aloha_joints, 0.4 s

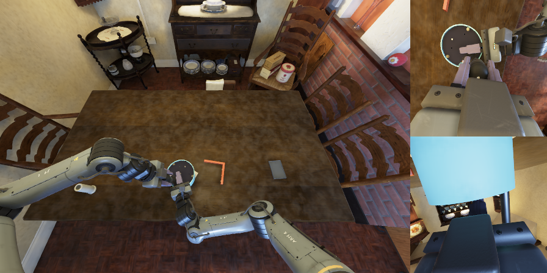R joints 29 -1 -113 77 74 -46 -148, 390 144 111, 89 29 -35, -31 95 0, 0. L joints 61 58 -73 130 -75 -9 65, 343 163 241, 0 -34 -94, -100 1 0, 36. Torso joints 748. Base. Head 0 62. Camera 225 0 862, 47 0 -88, 0 -100 0
[1.063, 1.015, -1.266, 2.264, -1.303, -0.152, 1.138, 0.39, 0.514, -0.012, -1.975, 1.338, 1.292, -0.798, -2.588, 0.00, 0.748, 0.000, 0.000, 0.000, 0.000, 1.081]

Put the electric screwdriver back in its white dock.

[1.241, 1.028, -1.362, 2.312, -1.305, -0.065, 1.226, 0.29, 0.515, -0.007, -1.972, 1.350, 1.287, -0.814, -2.596, 0.00, 0.744, 0.000, 0.000, 0.000, 0.000, 1.081]
